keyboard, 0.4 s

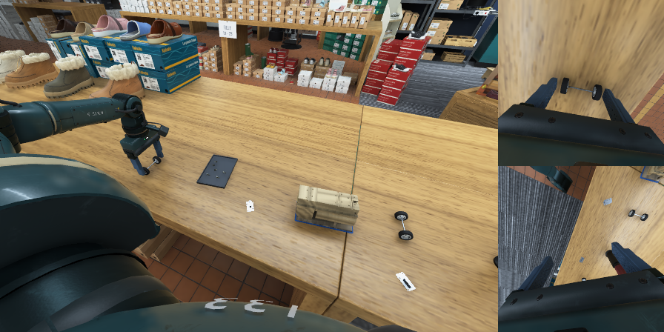R 444 217 57, -1 100 -1, -17 1 98, 110. L -336 473 542, 0 100 0, -34 0 -94, 86. Base. Head 35 42. Camera 501, 0 67 74, 100 0 0

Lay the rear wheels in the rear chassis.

L> f1 x19
